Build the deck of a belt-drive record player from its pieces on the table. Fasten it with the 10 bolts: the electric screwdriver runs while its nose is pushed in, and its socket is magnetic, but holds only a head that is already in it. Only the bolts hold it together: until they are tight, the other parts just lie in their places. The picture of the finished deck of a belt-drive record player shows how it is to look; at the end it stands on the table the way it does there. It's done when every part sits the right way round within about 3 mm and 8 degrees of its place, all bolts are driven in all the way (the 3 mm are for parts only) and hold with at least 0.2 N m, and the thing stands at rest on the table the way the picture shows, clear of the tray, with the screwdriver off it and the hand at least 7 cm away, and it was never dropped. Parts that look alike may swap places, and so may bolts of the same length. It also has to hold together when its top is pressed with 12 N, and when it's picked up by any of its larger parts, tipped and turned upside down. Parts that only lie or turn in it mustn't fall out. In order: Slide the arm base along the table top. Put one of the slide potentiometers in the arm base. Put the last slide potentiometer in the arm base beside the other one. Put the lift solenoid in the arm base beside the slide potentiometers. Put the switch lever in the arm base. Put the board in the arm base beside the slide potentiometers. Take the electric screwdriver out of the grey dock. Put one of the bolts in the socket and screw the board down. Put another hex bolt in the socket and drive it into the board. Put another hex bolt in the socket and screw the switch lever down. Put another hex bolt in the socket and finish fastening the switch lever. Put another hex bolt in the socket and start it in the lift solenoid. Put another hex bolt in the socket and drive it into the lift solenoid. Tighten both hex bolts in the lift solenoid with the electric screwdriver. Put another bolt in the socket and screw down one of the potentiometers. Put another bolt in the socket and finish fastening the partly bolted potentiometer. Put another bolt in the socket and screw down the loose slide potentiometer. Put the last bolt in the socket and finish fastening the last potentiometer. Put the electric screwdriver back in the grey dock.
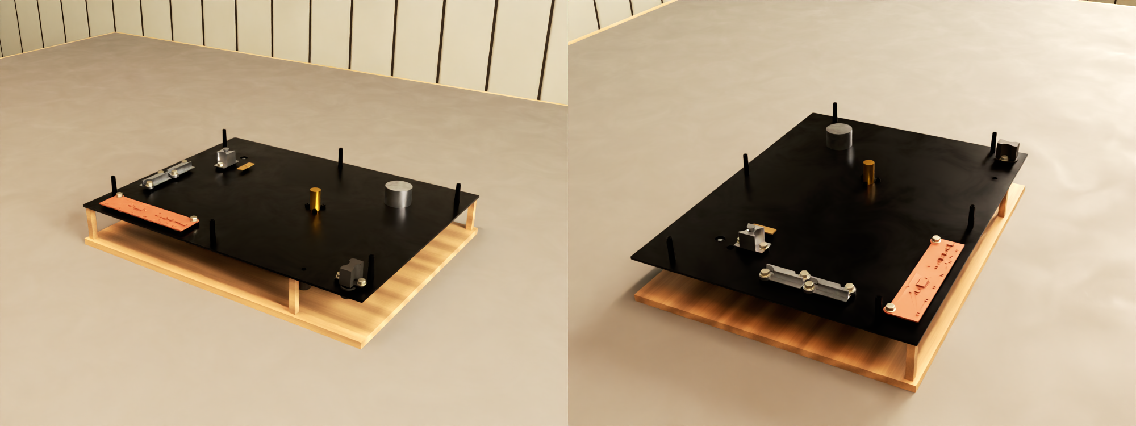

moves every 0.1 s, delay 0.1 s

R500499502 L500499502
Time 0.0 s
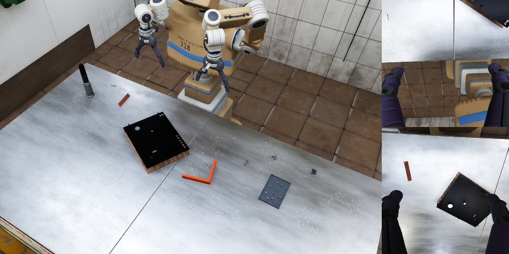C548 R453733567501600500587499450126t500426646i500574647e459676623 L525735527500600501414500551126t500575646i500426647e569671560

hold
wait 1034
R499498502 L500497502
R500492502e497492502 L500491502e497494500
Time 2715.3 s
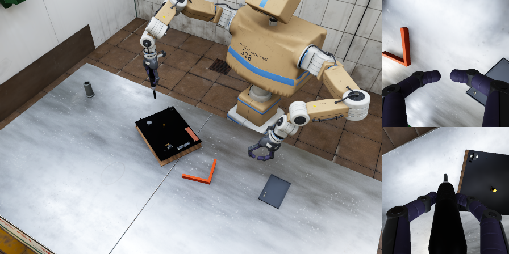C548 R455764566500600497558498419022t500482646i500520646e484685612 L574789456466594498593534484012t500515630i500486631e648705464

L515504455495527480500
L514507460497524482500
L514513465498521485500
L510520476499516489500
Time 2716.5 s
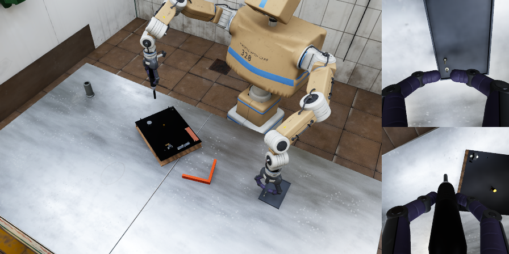C548 R455764566500600497558498419022t500482646i500520646e484685612 L582805431500600500578500438012t500515630i500486631e619713468

hold
L502499502
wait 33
L501501502500501500500t500499499i500502499
L502508503500504500500t500497498i500505497
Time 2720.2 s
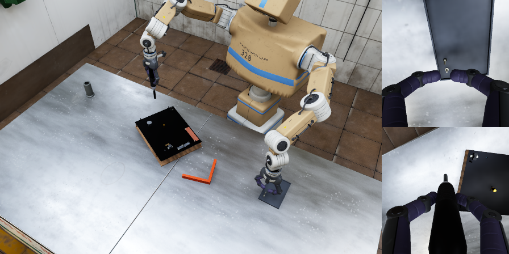C548 R455764566500600497558498419022t500482646i500520646e484685612 L582805431500600500578500438012t500515630i500486631e619714468

L503514504500506500500t500495497i500508496
L503515504500505500500t500495498
L503512503t500501502i500497502
Li500495503
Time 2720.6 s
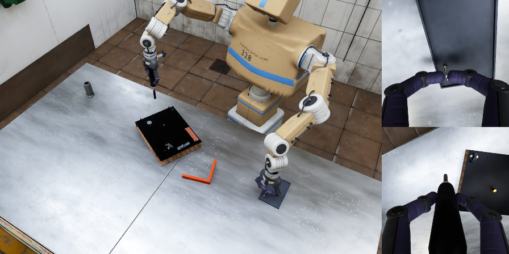C548 R455764566500600497558498419022t500482646i500520646e484685612 L583812432500600501574500433000t500510628i500493627e619717468

Lt500503502
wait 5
L501499502
hold
hold
hold
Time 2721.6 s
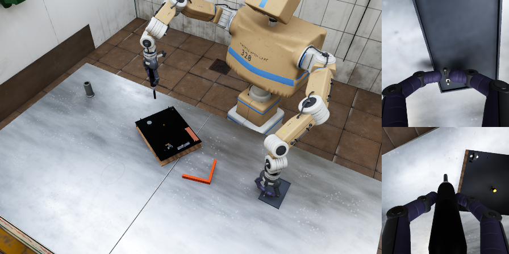C548 R455764566500600497558498419022t500482646i500520646e484685612 L583812432500600500574500433008t500513630i500488630e619718468

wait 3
L501499501
L501500501
L501501501
L502501501
Rt500527487 L501501501
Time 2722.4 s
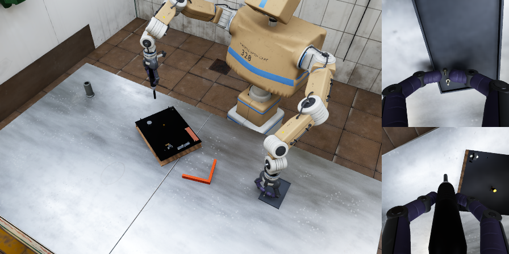C548 R455764566500600497558498419022t500482646i500520646e484685612 L583813432500600500574500433008t500513630i500488630e618718468

L501501501
L501501501
L501498502
hold
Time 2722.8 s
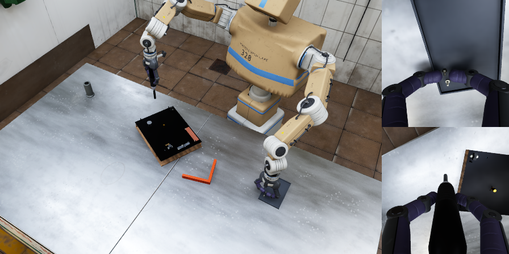C548 R455764566500600497558498419022t500482646i500520646e484685612 L583814432500600500574500433008t500513630i500488630e618719468

hold
hold
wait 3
Li500500501
hold
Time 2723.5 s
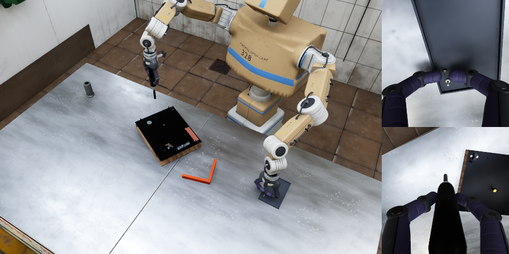C548 R455764566500600497558498419022t500482646i500520646e484685612 L583814432500600500574500433008t500513630i500488630e618719468

Li500499501
L502499501i500499501
L503499500
L504499500
L504499500
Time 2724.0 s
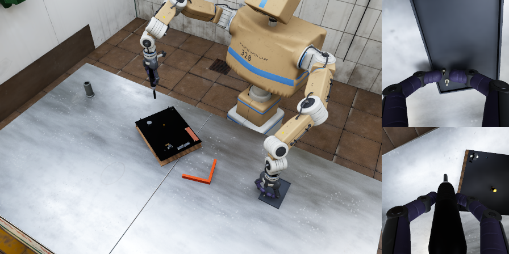C548 R455764566500600497558498419022t500482646i500520646e484685612 L583814432500600500574500433009t500513630i500487631e618719468

L504499500
L504499499
L504499499
L503499500i500500499
